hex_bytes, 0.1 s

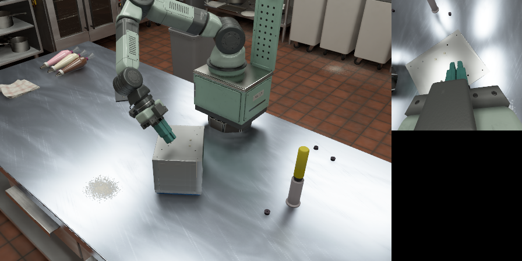R -84 704 982, 58 75 -31, -47 0 -88, 6. Camera 892, 0 57 82, 100 0 0

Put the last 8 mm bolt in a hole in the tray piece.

8047EE80B7FB628800FFE
